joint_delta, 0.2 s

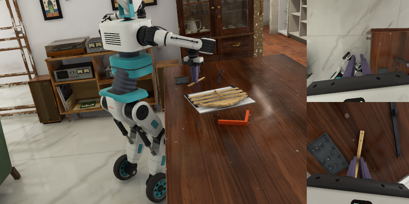R joints 64 59 -82 120 -109 85 56, 372 -244 12, 0 0 -100, 10 -99 0, 12. L joints 102 56 -76 116 -73 108 -61, 377 241 265, 0 0 -100, 81 -58 0, 20. Torso joints 317. Base. Camera -1053 -1538 663, 58 72 -37, 74 -66 -13

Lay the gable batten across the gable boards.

R516505512513520520506488 B500500500
